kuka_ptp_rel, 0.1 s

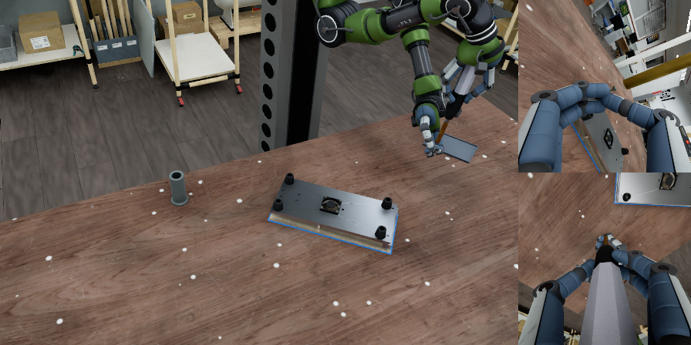R joints -5 26 100 22 -95 151, 619 -137 1102, -6 -2 -100, -74 -67 6, 19, tips 0 -17 145, 12 17 145, -12 19 145. L joints -26 19 38 141 -66 0, 606 -147 932, 72 -66 -21, -23 -52 83, 0, tips 0 4 129, 12 -4 130, -12 -5 131. Torso joints 743. Base. Camera 1071 -1044 1683, -59 44 -68, 59 81 2

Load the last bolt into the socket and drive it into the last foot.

R: PTP_REL {A1 -0.01, A2 -0.06, A3 -0.10, A4 0.02, A5 0.13, A6 0.12}
R: GRIP(3.8)
